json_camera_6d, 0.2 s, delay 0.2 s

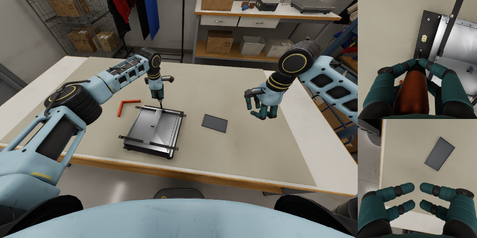R 302 -28 483, 0 57 82, -17 -81 56, 8, tips 19 -12 109, 19 12 109, -19 12 109, -19 -12 109. L -111 -130 667, 2 51 86, 0 86 -51, 3, tips 21 10 128, 19 -10 129, -19 -2 128, -19 8 130. Base. Head 0 55. Camera 631, 0 -57 -82
{"right": {"position": [0.302, -0.028, 0.483], "rotation": [-0.986, 0.138, -0.099, -0.169, -0.811, 0.560], "gripper": 0.008, "thumb": [0.019, -0.012, 0.109], "index": [0.019, 0.012, 0.109], "middle": [-0.019, 0.012, 0.109], "ring": [-0.019, -0.012, 0.109]}, "left": {"position": [-0.111, -0.130, 0.667], "rotation": [1.000, -0.011, -0.017, 0.001, 0.860, -0.510], "gripper": 0.003, "thumb": [0.021, 0.010, 0.128], "index": [0.019, -0.010, 0.129], "middle": [-0.019, -0.002, 0.128], "ring": [-0.019, 0.008, 0.130]}, "base": [0.000, 0.000, 0.000], "head": [-0.001, 0.961]}

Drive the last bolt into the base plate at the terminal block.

{"right": {"position": [0.302, -0.028, 0.483], "rotation": [-0.986, 0.138, -0.099, -0.169, -0.811, 0.560], "gripper": 0.007, "thumb": [0.019, -0.012, 0.110], "index": [0.019, 0.012, 0.110], "middle": [-0.019, 0.012, 0.109], "ring": [-0.019, -0.012, 0.109]}, "left": {"position": [-0.112, -0.128, 0.668], "rotation": [1.000, -0.011, -0.017, 0.001, 0.860, -0.509], "gripper": 0.000, "thumb": [0.019, -0.005, 0.120], "index": [0.019, 0.016, 0.113], "middle": [-0.019, 0.024, 0.109], "ring": [-0.019, -0.024, 0.109]}, "base": [0.000, 0.000, 0.000], "head": [-0.001, 0.961]}
